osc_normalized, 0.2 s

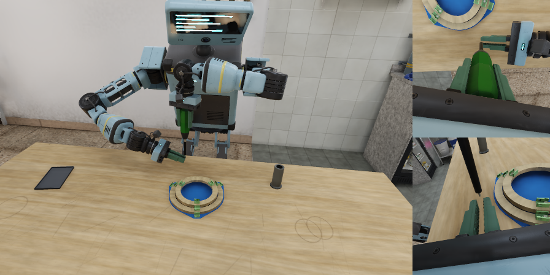R 399 -48 74, 0 94 -33, 100 0 0, 10. L 402 -33 242, 0 -2 -100, -26 -97 2, 33. Base. Camera 1271 146 656, -88 -9 -47, -12 99 2

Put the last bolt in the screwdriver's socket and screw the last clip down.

[0.049, 0.013, -0.002, -0.012, 0.002, 0.001, 0.82, 0.162, 0.065, 0.017, 0.000, 0.000, 0.000, 0.99, 0.000, 0.000, 0.000]
